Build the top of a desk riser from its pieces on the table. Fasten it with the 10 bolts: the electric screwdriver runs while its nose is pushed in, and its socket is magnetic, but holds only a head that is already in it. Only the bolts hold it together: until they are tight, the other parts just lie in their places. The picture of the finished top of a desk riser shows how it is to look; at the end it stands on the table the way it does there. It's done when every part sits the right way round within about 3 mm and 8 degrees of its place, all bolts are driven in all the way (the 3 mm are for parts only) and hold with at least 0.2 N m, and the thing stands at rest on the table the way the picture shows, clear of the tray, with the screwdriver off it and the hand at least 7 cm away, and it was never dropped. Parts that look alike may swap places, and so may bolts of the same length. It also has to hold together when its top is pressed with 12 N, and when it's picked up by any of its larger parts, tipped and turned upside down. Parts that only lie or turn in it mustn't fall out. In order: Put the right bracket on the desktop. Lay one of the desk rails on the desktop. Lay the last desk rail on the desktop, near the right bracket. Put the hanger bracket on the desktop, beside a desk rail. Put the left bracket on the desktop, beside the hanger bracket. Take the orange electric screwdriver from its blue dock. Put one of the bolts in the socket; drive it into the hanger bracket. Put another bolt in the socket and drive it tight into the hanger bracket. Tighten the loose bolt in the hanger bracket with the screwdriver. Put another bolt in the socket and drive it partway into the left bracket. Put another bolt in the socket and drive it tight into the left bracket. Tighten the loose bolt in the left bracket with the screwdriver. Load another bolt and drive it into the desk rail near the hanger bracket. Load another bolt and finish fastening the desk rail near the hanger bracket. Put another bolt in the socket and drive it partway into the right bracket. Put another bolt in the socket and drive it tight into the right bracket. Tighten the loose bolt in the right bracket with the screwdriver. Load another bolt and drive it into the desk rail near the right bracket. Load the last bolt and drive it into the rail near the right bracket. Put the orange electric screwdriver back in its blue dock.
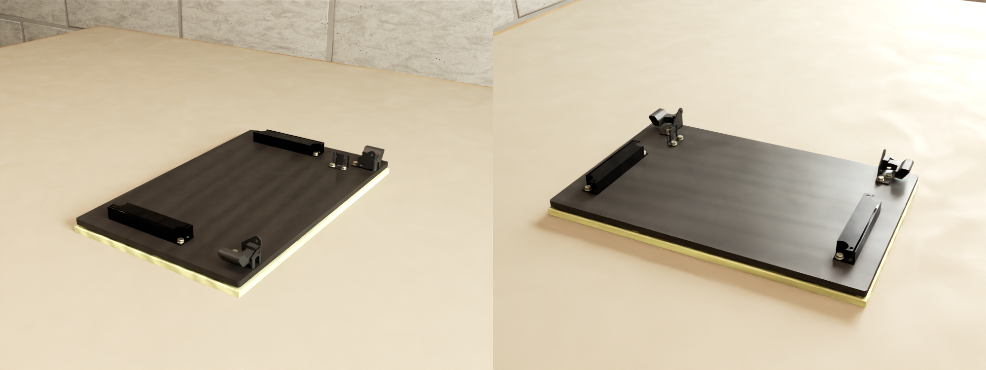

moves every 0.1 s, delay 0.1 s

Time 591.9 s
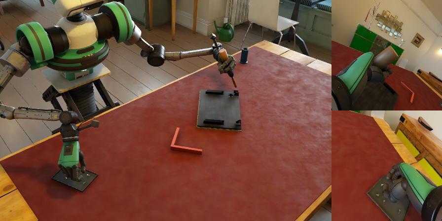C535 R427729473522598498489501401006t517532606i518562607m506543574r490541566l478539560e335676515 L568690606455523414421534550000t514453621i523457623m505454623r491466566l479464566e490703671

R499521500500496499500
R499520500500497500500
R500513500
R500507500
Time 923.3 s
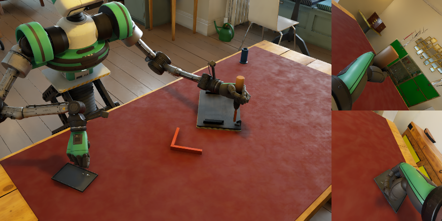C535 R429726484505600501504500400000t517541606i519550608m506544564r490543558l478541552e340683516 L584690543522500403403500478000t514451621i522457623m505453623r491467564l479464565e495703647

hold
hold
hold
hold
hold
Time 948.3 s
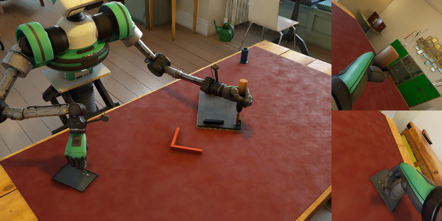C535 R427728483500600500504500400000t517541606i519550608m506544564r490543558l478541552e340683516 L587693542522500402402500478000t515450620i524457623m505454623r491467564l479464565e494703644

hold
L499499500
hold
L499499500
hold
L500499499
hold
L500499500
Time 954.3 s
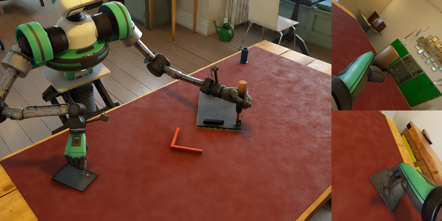C535 R427728483500600500504500400000t517541606i519550608m506544564r490543558l478541552e340683516 L587695542522501402402500478000t515451621i524456623m505454623r491467565l479464565e494703643

L495497501499500497500
L489497502498500492500
L483496504497500488500
L479496505496500485500
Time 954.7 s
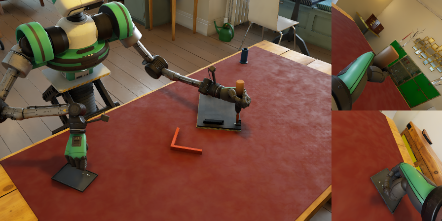C535 R427728483500600500504500400000t517541606i519550608m506544564r490543558l478541552e340683516 L584694542522498402403507478000t515451621i524456623m505454623r491467565l479464565e491705642

L477497506495500483500
L476499506496500483500e459514471
L478501505497500484500i495509496
L481502504497500486500
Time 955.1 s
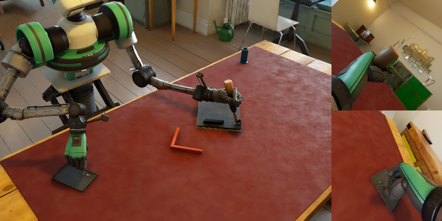C535 R427727483500600500504500400000t517541606i519550608m506544564r490543558l478541552e340683516 L575693545520488403407528477000t515451621i524456623m505454623r491467564l479464565e475713633

L487500503498500491500t494487493i495511494
L494495502i494516491
L498487501500500499500
L500479500i495513493
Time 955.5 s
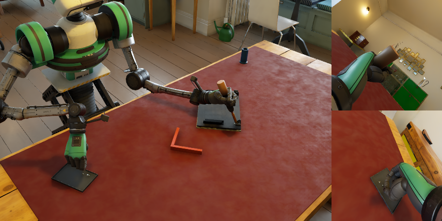C535 R427728483500600500504500400000t517541606i519550608m506544564r490543558l478541552e340683516 L571693546519483403410537476000t514451621i523457623m505454623r491467564l479464565e468714627

L499476499i495510495
L500479500t494486493
L500486500
Li495509495
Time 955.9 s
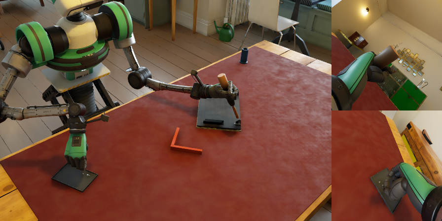C535 R427728483500600500504500400000t517541606i519550608m506544564r490543558l478541552e340683516 L571684546519482403410537476000t515451621i524456623m505454623r491467564l479464565e470714630

hold
Li495510495
Lt494487493i495513493
Li494514493
hold
Li495513493
Li495511494
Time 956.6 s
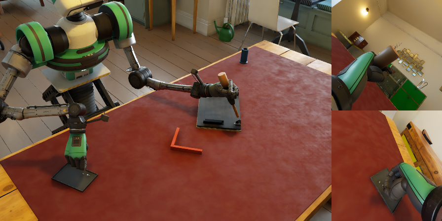C535 R427728483500600500504500400000t517541606i519550608m506544564r490543558l478541552e340683516 L571684546519482403410537476000t515451621i523456623m505454623r491467564l479464565e471714631

hold
Li495513493
Li495514493
hold
Li495513493
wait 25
R500500500500495500500
R500502501500490500500
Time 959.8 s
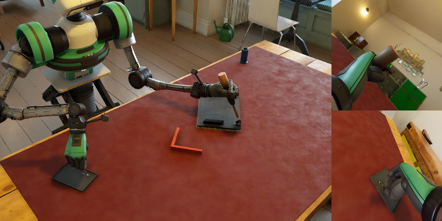C535 R427728483500600500504500400000t517541606i519550608m506544564r490543558l478541552e340683516 L571684546519482403410537476000t515451621i523456623m505454623r491467564l479464565e471714631

R500503501500485500500
R500503501500482500500
R500503502500481500500
R500504502500481499500
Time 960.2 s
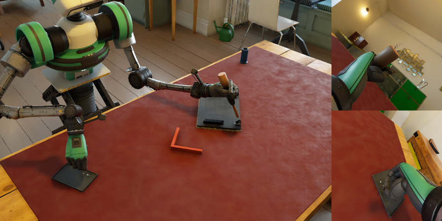C535 R427729483499600500523500403000t517541606i519550608m506544564r490543558l478541552e336680516 L571684546519482403410537476000t515451621i523456623m505454623r491467564l479464565e471714631

R501504501500481499500
R501503500500481500500
R500503501500481500500
R500504501500481499500
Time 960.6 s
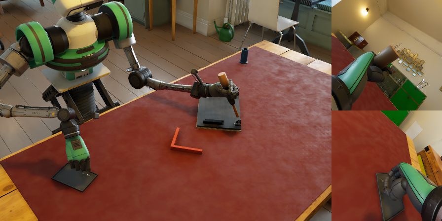C535 R428731484499600499549500413000t517541606i519550608m506544564r490543558l478541552e330676517 L571684546519482403410537476000t515451621i523456623m505454623r491467564l479464565e471714631

R500504501500481499500
R501503501500481500500
R501503501500481500500
R501504501501481500500
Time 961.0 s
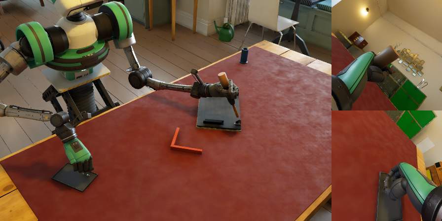C535 R428732484500600499571500430000t517541606i519550608m506544564r490543558l478541552e327672517 L571684546519482403410537476000t515451621i523456623m505454623r491467564l479464565e471714631

R500504501500482499500
R500504501500483499500
R500507502500488500500
R500511501500493500500
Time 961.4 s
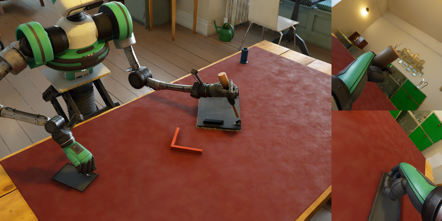C535 R428734485500600499587499451000t517541606i519550608m506544564r490543558l478541552e326671517 L571684546519482403410537476000t515451621i523456623m505454623r491467564l479464565e471714631

R498510498
R497505494
R496501492
R495499492
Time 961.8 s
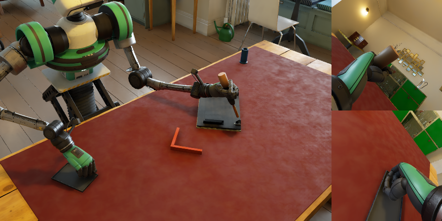C535 R428738484500600499590500456000t517541606i519550608m506544564r490543558l478541552e326671517 L571684546519482403410537476000t515451621i523456623m505454623r491467564l479464565e471714631

R494499491
R495499491
R497498494t502511493i502491493m500500502r500499501l501500501
R499496498t500502497i500501497r500498503l500500503
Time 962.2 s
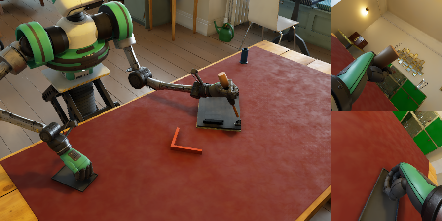C535 R426738480500600499590499456000t517541606i519550608m506544564r490543558l478541552e326671517 L571684546519482403410537476000t515451621i523456623m505454623r491467564l479464565e471714631

R499489501t500494500i499509500m500499507r500498507l500499504
R499480501t500492501i499510501m500500504l501498506
R499477500m500500503r500499504l501498504
R500480500t500496500m500500502r500500502l500499503
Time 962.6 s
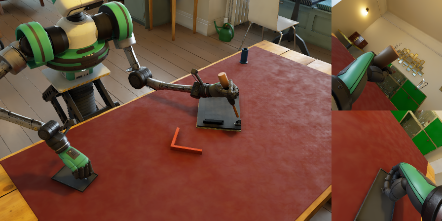C535 R425733479500600499590499456000t517537606i519557607m506543570r490540564l479540556e325669517 L571684546519482403410537476000t515451621i523456623m505454623r491467564l479464565e471714631

R500487500m500500504
Rr500500501l500500501 L499499500
hold
hold
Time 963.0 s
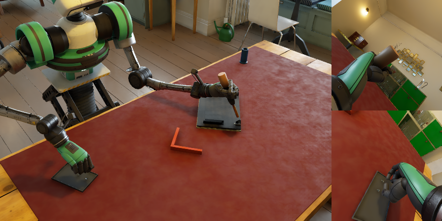C535 R426728479500600499590499456004t517533606i518561608m506544573r490540566l479539559e324667517 L571684546519482403410537476000t515451621i523456623m505454623r491467564l479464565e471714631

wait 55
Lt494486492
hold
hold
hold
Li495512494
hold
hold
Li495511494
hold
hold
hold
hold
hold
hold
hold
hold
R499499500500502500500t500498501i499501500
R499498501501507499500
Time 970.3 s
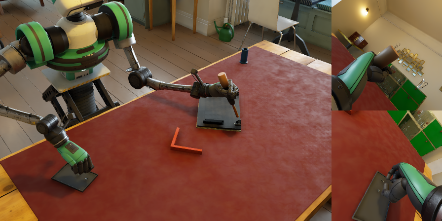C535 R426728479500600499590499456004t517533606i518561608m506544574r490540566l479539559e324667517 L570684546519482403410537476000t515451621i523457623m505454623r491467564l479464565e471714631

R498498501501512498500t500499500
R497497501501515497500
R497497501501517497500e497495501
R497496501500518498500
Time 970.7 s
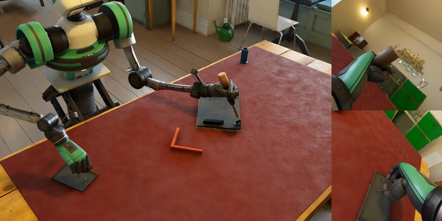C535 R425727480503600500582498443006t517532606i518562608m507544574r490540566l479539559e323666518 L570684546519482403410537476000t515451621i523457623m505454623r491467564l479464565e471714631

R497496501500519498500
R497497501501519497500
R497497501501518497500
R497497502501518497500
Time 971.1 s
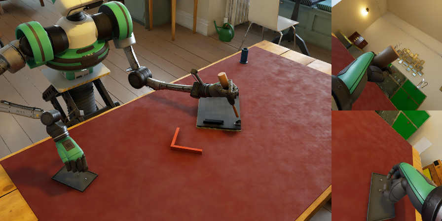C535 R424726480506600500564496423006t517532606i518562608m507544574r490540566l479539559e323666518 L570684546519482403410537476000t515451621i523457623m505454623r491467564l479464565e471714630

R497498501501518498500
R497498501501518498500
R497499502501518497500
R497500502500519497500
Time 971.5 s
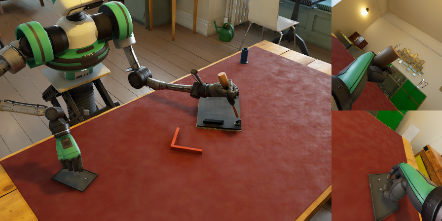C535 R423725480511599500539495408006t517532606i518562608m507544574r490540566l479539559e324668518 L570684546519482403410537476000t515451621i523457623m505454623r491467564l479464565e471714631

R497500502500519498500
R497500502501518498500
R497501501501518498500
R497501501501518497500
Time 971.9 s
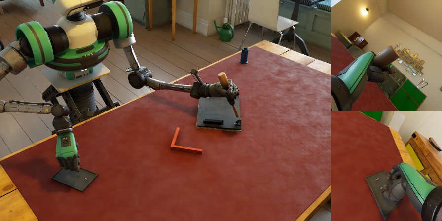C535 R422725481514599497516495401006t517532606i518562608m507544574r490540566l479539559e326672518 L570684546519482403410537476000t515451621i523457623m505454623r491467564l479464565e471714631

R498502502501518497500
R498502502501518498500e511510498
R497503502501518498500
R497502501500518498500
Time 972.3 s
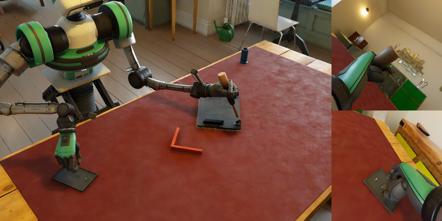C535 R421726481517598495490497401006t517532606i518562608m507544574r490540566l479539559e330677518 L570684546519482403410537476000t515451621i523457623m505454623r491467564l479464565e471714631

R497503502501518498500
R497503502501518497500
R497503502501517498500
R498502501501515498500
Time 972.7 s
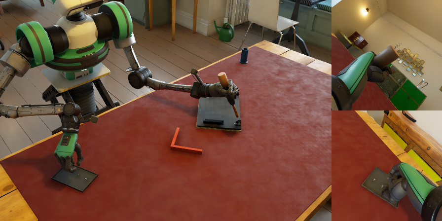C535 R420727482519598491464499407006t517532606i518562608m507544574r490540566l479539559e335681518 L570684546519482403410537476000t515451621i523457623m505454623r491467564l479464565e471714631

R499501501500511499500
hold
R499500501500501500500
hold
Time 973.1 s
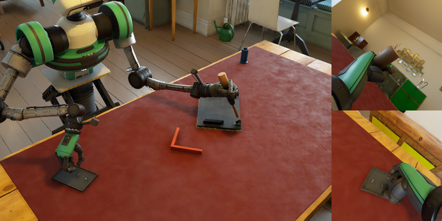C535 R420728482519598489450500414006t517532606i518562608m507544574r490540566l479539559e338685518 L570684546519482403410537476000t515451621i523457623m505454623r491467564l479464565e471714631

hold
hold
hold
hold
R500499500
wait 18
R500500500500501500500
R500503501500505500500
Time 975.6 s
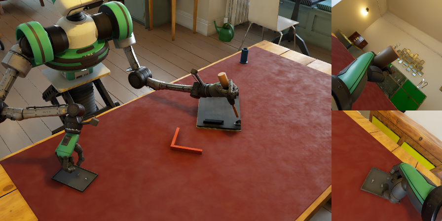C535 R420728482519598489450500414006t517532606i518562608m507544574r490540566l479539559e338685518 L570684546519482403410537476000t515451621i523457623m505454623r491467564l479464565e471714631

R500507501500511500500
R500510502500516500500
R501512503500518500500
R501514503500517500500e518512502
